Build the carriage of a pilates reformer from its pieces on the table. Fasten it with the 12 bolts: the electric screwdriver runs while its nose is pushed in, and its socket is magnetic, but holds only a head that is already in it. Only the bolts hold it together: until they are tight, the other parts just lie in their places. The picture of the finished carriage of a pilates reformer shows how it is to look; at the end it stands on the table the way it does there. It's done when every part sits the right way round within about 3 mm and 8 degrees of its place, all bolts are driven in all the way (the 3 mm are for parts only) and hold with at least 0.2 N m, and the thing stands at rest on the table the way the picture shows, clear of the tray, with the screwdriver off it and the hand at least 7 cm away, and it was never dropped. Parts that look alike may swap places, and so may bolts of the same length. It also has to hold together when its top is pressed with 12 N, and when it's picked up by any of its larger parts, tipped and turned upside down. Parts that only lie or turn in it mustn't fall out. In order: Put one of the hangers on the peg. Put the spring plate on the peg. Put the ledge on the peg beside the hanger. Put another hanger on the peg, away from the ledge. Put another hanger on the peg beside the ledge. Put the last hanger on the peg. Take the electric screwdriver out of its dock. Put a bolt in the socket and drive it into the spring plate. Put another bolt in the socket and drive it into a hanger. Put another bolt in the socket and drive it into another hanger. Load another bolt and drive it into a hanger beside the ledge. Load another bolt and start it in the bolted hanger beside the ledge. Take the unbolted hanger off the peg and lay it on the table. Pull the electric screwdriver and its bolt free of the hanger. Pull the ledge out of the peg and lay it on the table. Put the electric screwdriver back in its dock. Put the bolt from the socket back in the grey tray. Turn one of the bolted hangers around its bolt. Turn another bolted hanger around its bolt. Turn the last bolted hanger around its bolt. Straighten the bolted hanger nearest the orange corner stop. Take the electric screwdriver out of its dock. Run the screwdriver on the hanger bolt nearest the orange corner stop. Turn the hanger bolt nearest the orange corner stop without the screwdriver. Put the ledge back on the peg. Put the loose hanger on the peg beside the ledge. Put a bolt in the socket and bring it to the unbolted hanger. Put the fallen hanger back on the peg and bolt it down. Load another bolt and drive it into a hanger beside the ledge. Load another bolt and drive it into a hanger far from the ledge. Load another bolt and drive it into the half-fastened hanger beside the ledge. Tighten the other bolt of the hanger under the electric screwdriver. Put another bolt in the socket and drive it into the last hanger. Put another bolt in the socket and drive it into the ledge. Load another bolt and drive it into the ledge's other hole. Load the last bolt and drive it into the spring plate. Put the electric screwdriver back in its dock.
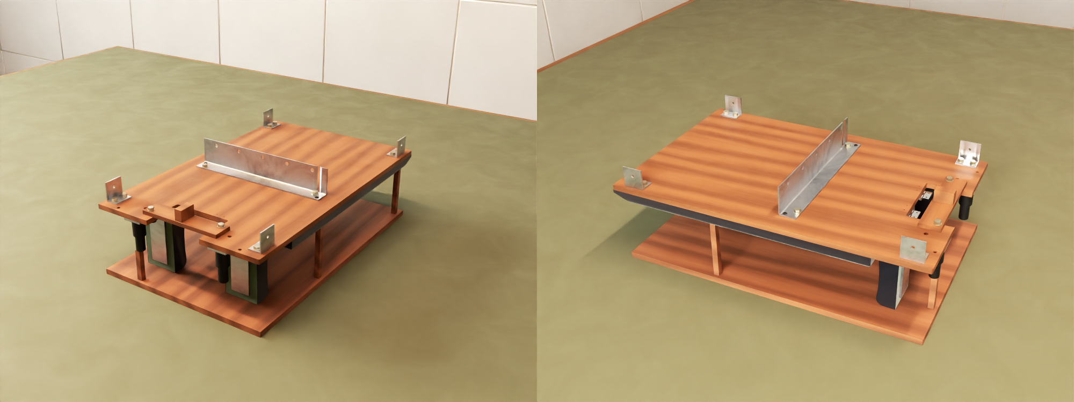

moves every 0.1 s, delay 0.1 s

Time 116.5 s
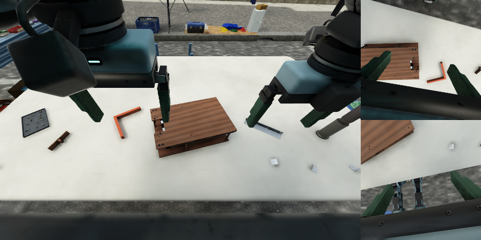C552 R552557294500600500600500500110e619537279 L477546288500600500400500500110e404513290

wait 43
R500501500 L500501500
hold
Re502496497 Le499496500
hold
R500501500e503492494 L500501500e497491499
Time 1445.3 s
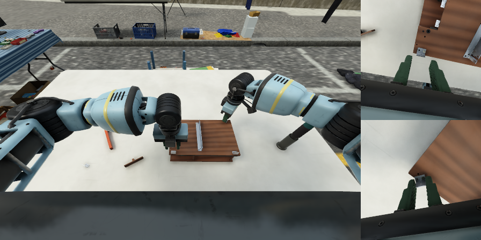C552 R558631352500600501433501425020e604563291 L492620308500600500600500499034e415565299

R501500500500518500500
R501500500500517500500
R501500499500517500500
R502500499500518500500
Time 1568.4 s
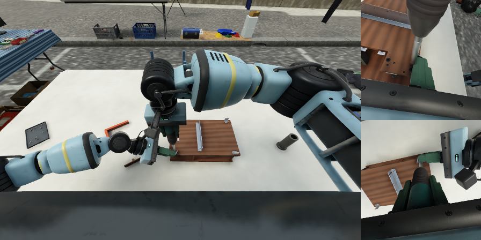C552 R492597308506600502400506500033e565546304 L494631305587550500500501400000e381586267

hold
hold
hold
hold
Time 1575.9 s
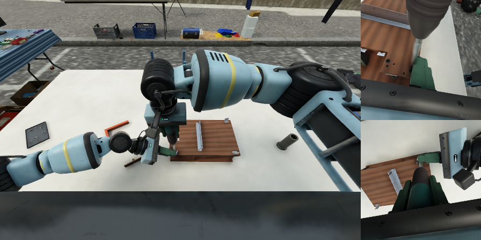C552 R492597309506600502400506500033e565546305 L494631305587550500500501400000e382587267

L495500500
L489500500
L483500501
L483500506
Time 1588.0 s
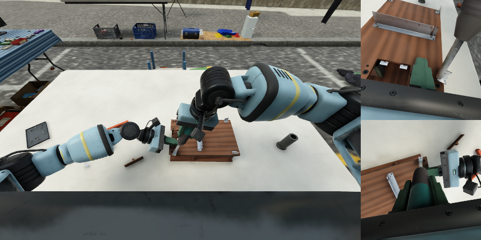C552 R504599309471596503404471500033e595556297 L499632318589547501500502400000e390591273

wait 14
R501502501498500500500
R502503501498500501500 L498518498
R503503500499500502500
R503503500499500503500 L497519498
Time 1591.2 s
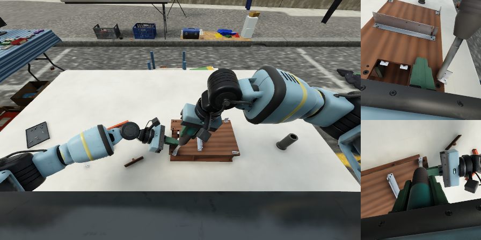C552 R506599309466594503406466500033e601558295 L499632318589546501500502400000e390591273

R501503501
hold
hold
hold
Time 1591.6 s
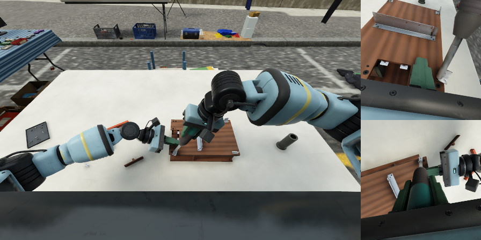C552 R506600309464593503407464500033e602559294 L499632318589546501500502400000e390591273

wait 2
R500503501499500501500
R501503501499500502500
R502503500499499503500
R503503500499499503500
R502503500499500503500
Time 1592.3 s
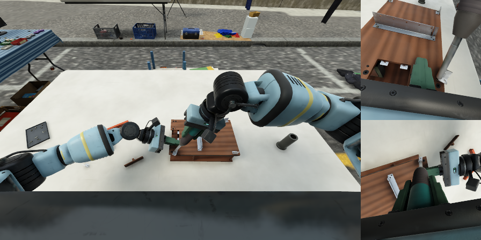C552 R507600309461592503408461500033e604560292 L499632318589546501500502400000e390591273

hold
hold
hold
L497519497
hold
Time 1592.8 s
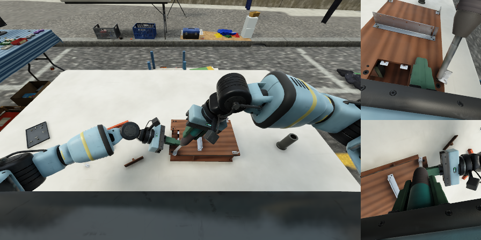C552 R508600309460592503408460500033e605560292 L499632318589546501500502400000e390591273

R500503501
R502503501498499503500
R503504501498499504500
R503504500499500504500
R503504500
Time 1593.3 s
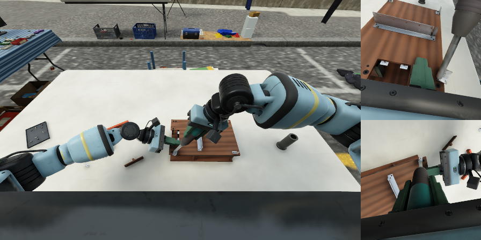C552 R509601309457590503410457500033e607561291 L499632318589546501500502400000e390591273

hold
hold
R500503500499499501500
hold
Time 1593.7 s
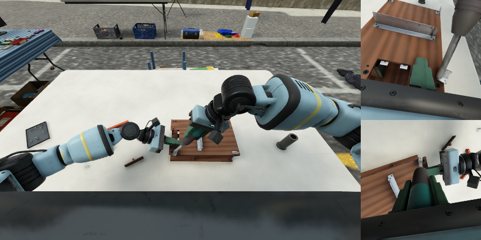C552 R509601309457590503410457500033e608562290 L499632318589546501500502400000e390591273

hold
hold
R501503500499500502500
R502504500499500503500
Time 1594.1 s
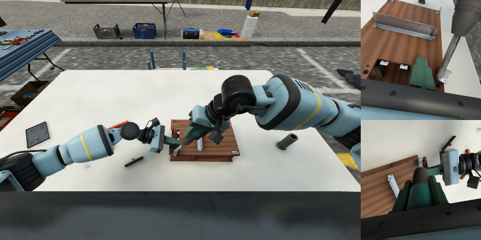C552 R509601309456590503410456500033e608562290 L499632318589546501500502400000e390591273

R503504500499500504500
R503505500499500504500
R503505501499499504500
hold
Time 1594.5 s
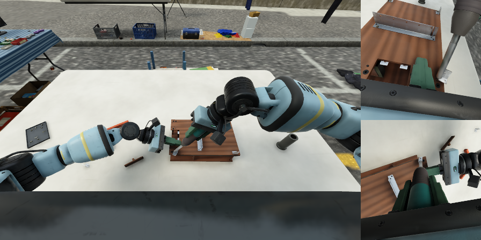C552 R510601309454589503411454500033e610563288 L499632318589546501500502400000e390591273

hold
hold
hold
hold
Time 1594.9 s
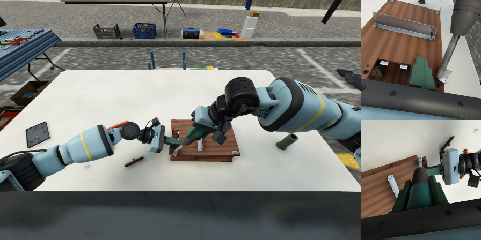C552 R510601309454589502411454500033e610563288 L499632318589546501500502400000e390591273

hold
hold
hold
hold
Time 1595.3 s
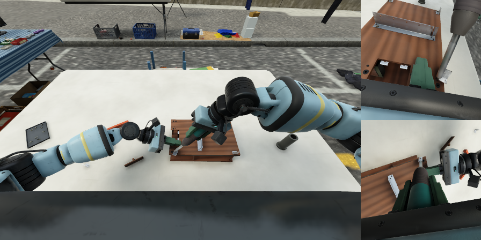C552 R510601309454589502411454500033e610563288 L499632318589546501500502400000e390591273

hold
hold
hold
hold
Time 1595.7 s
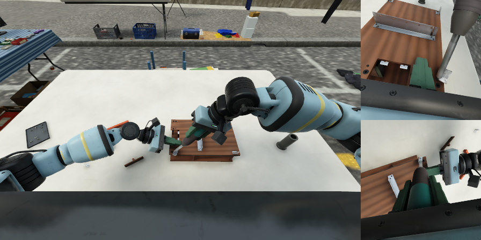C552 R510601309454589502411454500033e610563288 L499632318589546501500502400000e390591273

hold
hold
hold
hold
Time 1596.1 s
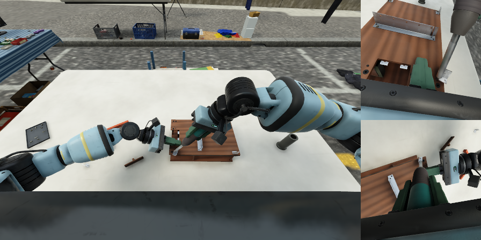C552 R510601309454589502411454500033e610563288 L499632318589546501500502400000e390591273

hold
hold
hold
hold
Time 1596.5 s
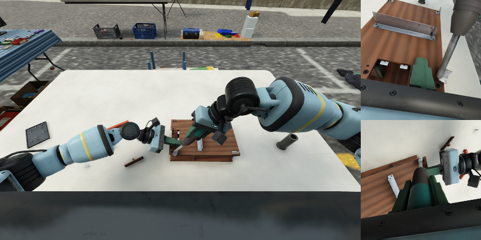C552 R510601309453588502411453500033e610563288 L499632318589546501500502400000e390591273

hold
hold
hold
hold
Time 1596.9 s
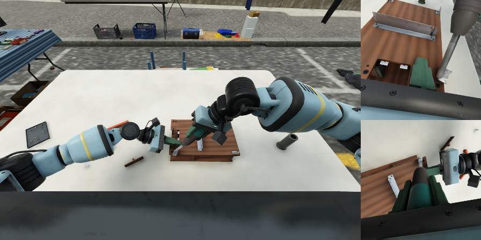C552 R510601309453588502412453499033e610563288 L499632318589546501500502400000e390591273

hold
hold
hold
hold
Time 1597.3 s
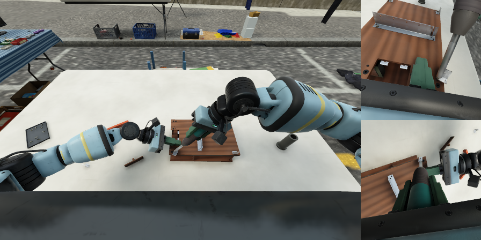C552 R510601309453588502412453500033e610563288 L499632318589546501500502400000e390591273

R501504500499500502500
hold
hold
hold
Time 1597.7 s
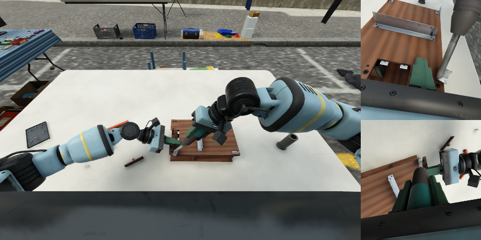C552 R510601309453588502412453500033e610563288 L499632318589546501500502400000e390591273

hold
hold
hold
hold
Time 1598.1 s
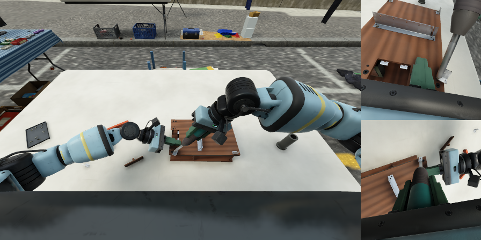C552 R510601309453588502412453500033e610563288 L499632318589546501500502400000e390591273

hold
hold
hold
hold
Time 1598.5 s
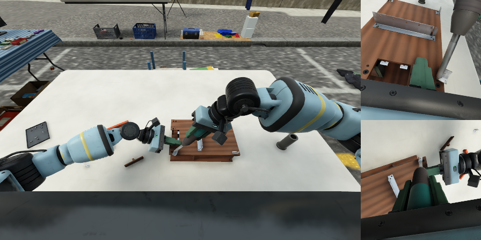C552 R510601309453588502412453500033e610563288 L499632318589546501500502400000e390591273

hold
hold
hold
hold
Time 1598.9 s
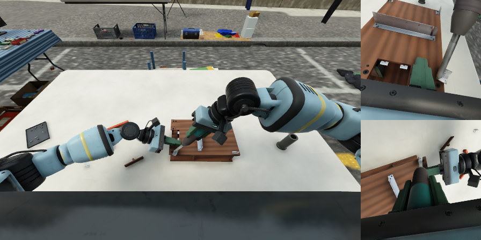C552 R510601309453588502412453500033e610563288 L499632318589546501500502400000e390591273

hold
hold
hold
hold
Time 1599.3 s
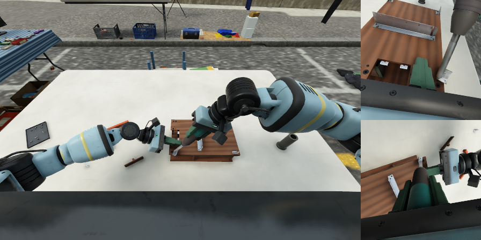C552 R510601309453588502412453500033e610563288 L499632318589546501500502400000e390591273

hold
R501504500499500503500
R502505500499500504500
R503505500499500504500
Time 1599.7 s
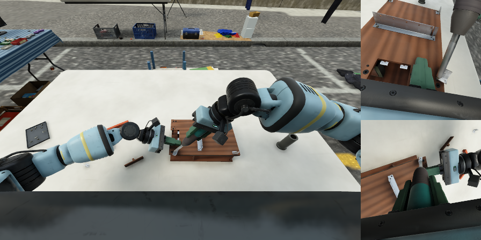C552 R511601309452588502412452500033e611563287 L499632318589546501500502400000e390591273

R504505500499500505500
R503505500
hold
hold
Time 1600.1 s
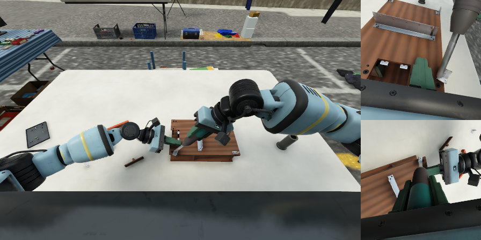C552 R511602309451587502413451500033e612564286 L500632318589546501500502400000e390591273

hold
hold
hold
hold
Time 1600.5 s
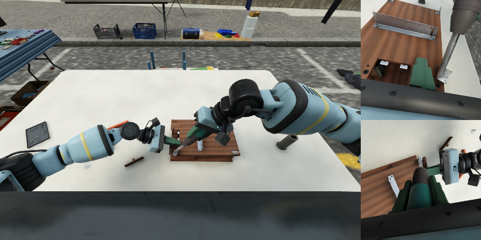C552 R511602309451587502413451500033e612564286 L499632318589546501500502400000e390591273

hold
hold
hold
hold
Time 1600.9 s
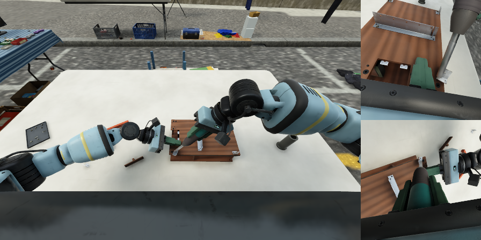C552 R511602309451587502413451500033e612564286 L499632318589546501500502400000e390591273

R502505500499500504500
R503506500499500505500
R504506500499500506500
R505506500499500506500
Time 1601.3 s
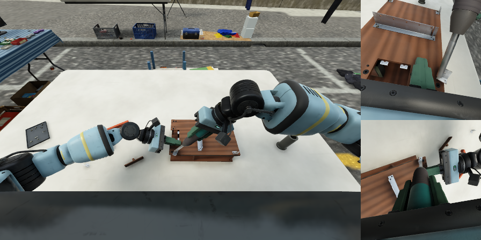C552 R512602309449586502414449500033e613564285 L499632318589546501500502400000e390591273

R505506500499500507500
hold
hold
R503506499
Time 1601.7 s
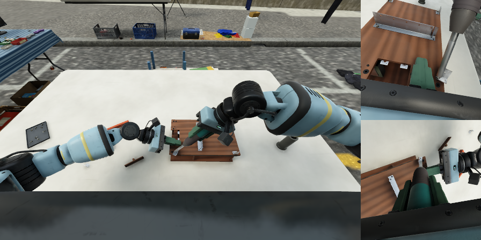C552 R513602309448585502415448500033e614565284 L500632318589546501500502400000e391591273

hold
hold
hold
hold
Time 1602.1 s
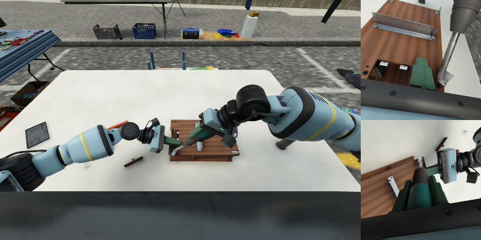C552 R513603308444583503417444500032e616566282 L499632318589546501500502400000e390591273

R498501501499499499500
hold
hold
hold
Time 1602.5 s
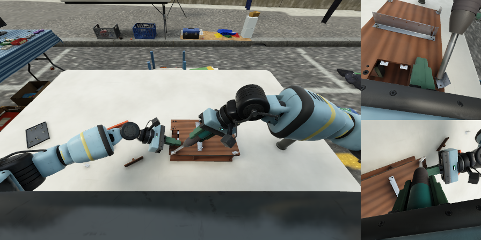C552 R513603309444583502417444500032e616566282 L499632318589546501500502400000e390591273

R498502501
hold
hold
hold
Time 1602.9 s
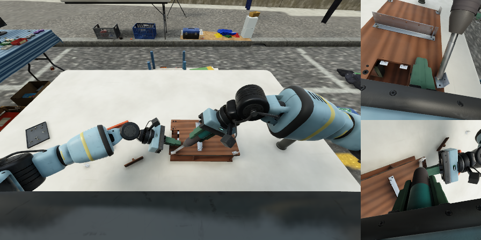C552 R513603309444583502417444500032e616566282 L499632318589546501500502400000e390591273

hold
hold
hold
hold
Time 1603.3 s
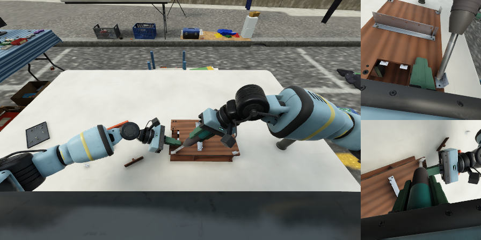C552 R513603309444583502417444500032e616566282 L499632318589546501500502400000e390591273

hold
hold
hold
hold
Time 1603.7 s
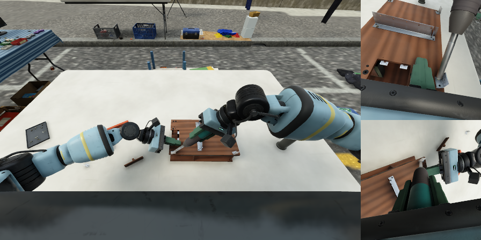C552 R513603309444583502417444500032e616566282 L499632318589546501500502400000e390591273

hold
hold
hold
hold
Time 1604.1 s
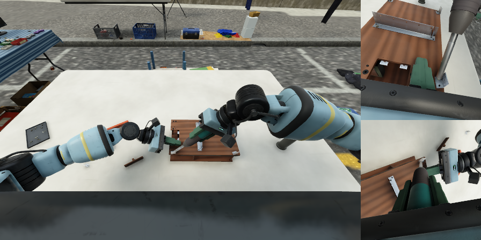C552 R513603309444583502417444500032e616566282 L499632318589546501500502400000e390591273

hold
hold
hold
hold
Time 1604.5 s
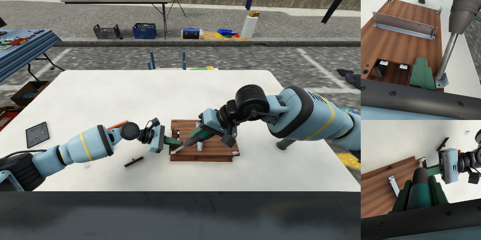C552 R513603309444583502417444500032e616566282 L499632318589546501500502400000e390591273

hold
hold
hold
hold
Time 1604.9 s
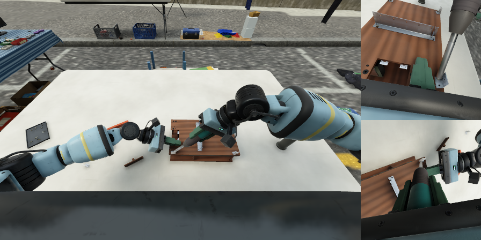C552 R513603309444583502417444500032e616566282 L499632318589546501500502400000e390591273

hold
hold
hold
hold
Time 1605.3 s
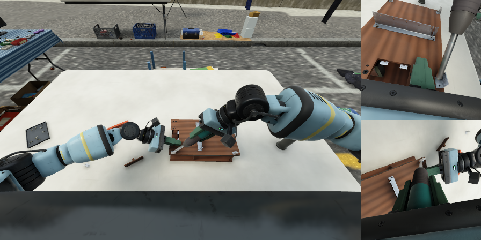C552 R513603309444583502417444500032e616566282 L499632318589546501500502400000e390591273

hold
hold
hold
hold
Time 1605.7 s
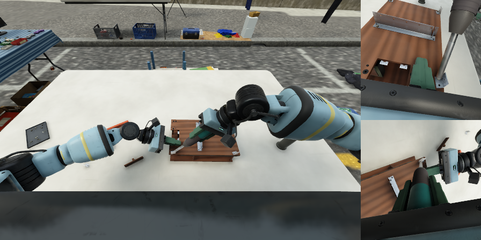C552 R513603309444583502417444500032e616566282 L499632318589546501500502400000e390591273

hold
hold
hold
hold
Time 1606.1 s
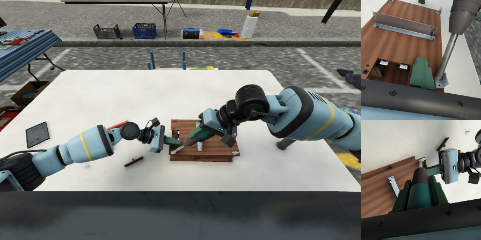C552 R513603309444583502417444500032e616566282 L499632318589546501500502400000e390591273

hold
hold
hold
hold
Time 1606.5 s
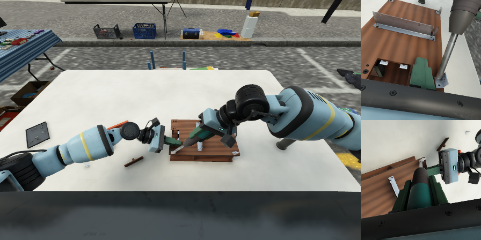C552 R513603309444583502417444500032e616566282 L499632318589546501500502400000e390591273

hold
hold
hold
hold
